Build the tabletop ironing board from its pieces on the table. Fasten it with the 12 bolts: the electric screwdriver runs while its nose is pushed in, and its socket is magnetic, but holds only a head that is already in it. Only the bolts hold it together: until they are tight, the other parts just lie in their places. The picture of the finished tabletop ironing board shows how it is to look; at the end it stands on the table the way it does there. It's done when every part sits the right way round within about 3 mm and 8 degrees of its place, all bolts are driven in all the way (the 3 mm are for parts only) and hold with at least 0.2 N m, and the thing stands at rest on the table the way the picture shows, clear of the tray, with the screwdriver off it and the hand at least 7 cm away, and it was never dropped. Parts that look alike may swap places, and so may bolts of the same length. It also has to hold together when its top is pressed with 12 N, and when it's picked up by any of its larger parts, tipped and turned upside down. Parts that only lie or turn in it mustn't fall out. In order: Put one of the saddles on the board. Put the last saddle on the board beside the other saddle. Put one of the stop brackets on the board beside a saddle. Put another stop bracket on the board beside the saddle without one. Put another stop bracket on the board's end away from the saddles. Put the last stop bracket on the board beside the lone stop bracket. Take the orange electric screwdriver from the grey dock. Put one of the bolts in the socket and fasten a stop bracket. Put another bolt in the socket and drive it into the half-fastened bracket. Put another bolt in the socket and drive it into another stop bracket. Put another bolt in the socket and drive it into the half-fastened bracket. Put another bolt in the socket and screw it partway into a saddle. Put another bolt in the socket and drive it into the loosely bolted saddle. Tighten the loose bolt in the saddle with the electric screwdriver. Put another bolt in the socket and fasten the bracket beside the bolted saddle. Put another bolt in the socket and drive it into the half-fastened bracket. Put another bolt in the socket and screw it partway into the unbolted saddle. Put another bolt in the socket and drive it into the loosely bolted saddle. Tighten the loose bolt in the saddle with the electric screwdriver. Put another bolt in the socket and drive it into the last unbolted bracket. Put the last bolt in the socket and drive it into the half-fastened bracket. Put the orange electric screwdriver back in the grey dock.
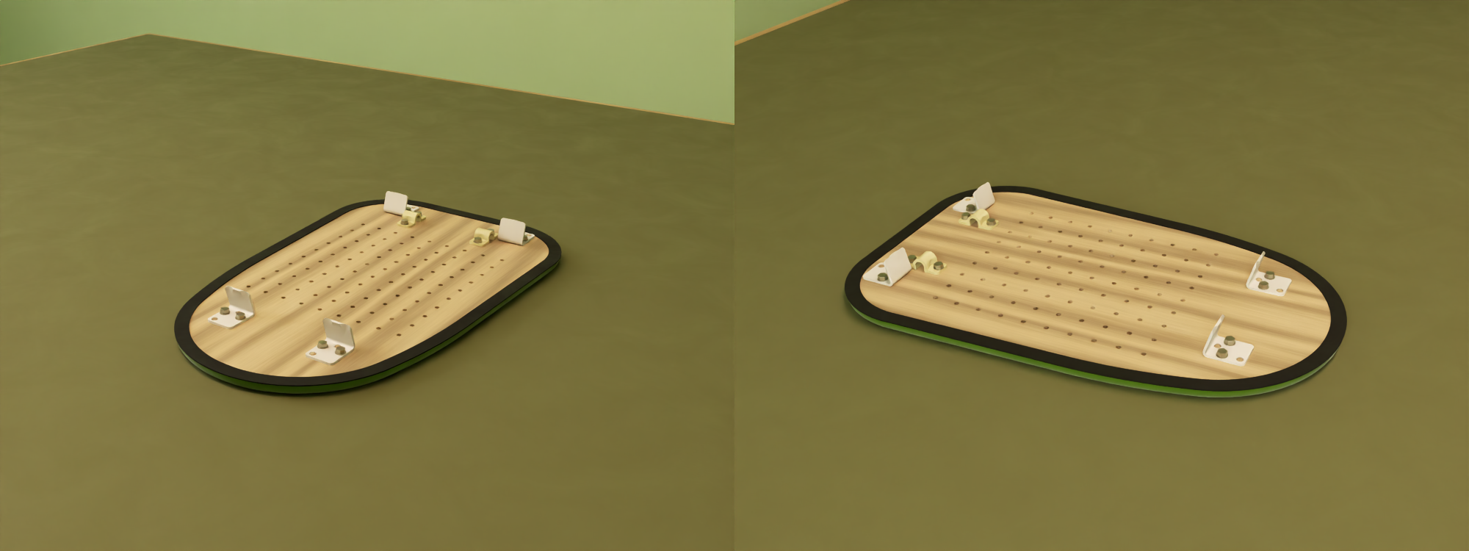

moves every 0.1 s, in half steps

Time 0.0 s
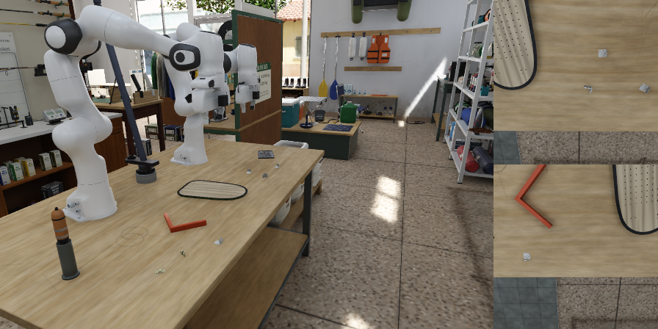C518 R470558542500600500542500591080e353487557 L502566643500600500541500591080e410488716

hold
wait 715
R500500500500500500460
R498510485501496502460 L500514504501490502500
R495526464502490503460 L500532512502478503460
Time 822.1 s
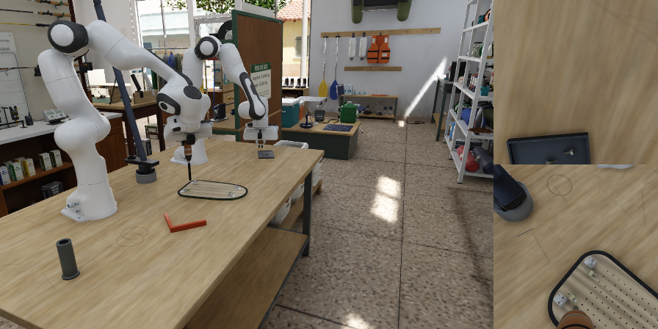C518 R434595602478582553592500538033e346487564 L519634722499599486400500508008e454493711

L541518592517486497500
L535522581515486498500
L528528565513488499500
L520538542
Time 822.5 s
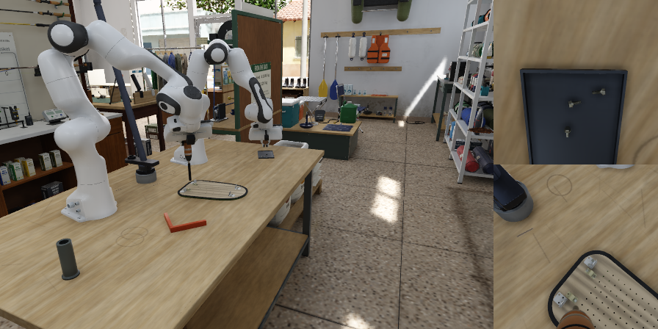C518 R434595602478582553592500538033e346487564 L528639742500600498400500497008e465499708

L511542519504498500500
L504540507
L501530502
hold
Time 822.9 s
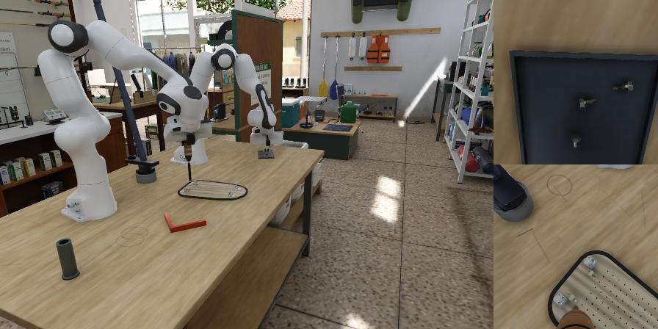C518 R434595602478582553592500538033e346487564 L529647745500600500400500496008e473505707

hold
hold
hold
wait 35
L502506499500504500500
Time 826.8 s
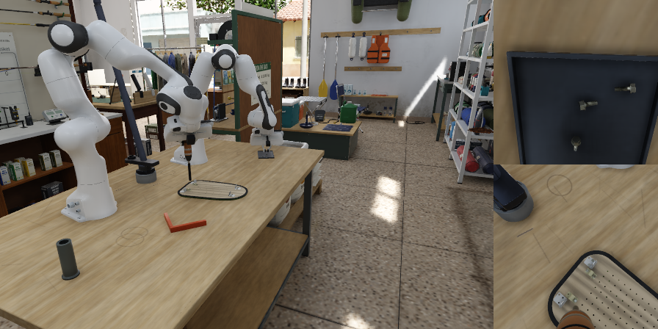C518 R434595602478582553592500538033e346487564 L529647745500600500400500496008e473505707

L502514499500510500500
L500516500500510500500
L500510500
L500506500
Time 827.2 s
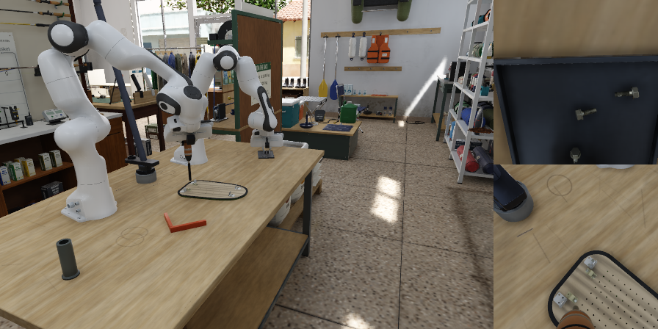C518 R434595602478582553592500538033e346487564 L529649745500600500400500502008e476507708

L500506500
hold
L500504500
hold
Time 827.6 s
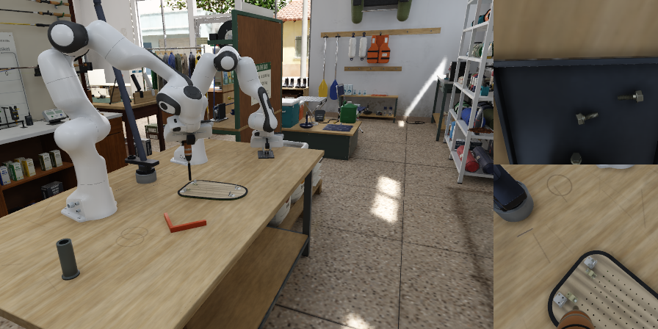C518 R434595602478582553592500538033e346487564 L529650745500600500400500502008e476508708

hold
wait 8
L500500500500500500497
hold
hold
